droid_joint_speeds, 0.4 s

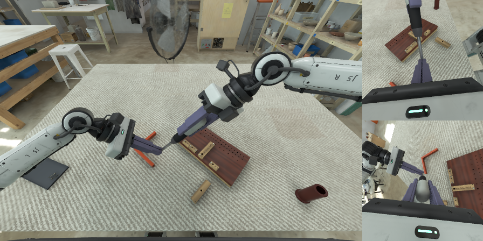R joints 98 46 -97 115 -64 52 40, 396 -16 226, -4 64 -77, 33 -72 -61, 34. L joints 31 52 -40 119 -92 68 -40, 388 88 115, 4 -70 -71, -100 -7 1, 1. Torso joints 343. Base. Head 0 48. Camera 149 0 551, 67 0 -74, 0 -100 0

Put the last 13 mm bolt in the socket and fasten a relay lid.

[0.02, 0.04, 0.03, 0.00, 0.04, 0.04, -0.03, 1.00, 0.00, 0.00, 0.00, 0.00, 0.00, 0.00, 0.00, 1.00, 0.000, 0.000, 0.000, 0.000, 0.00, 0.00]
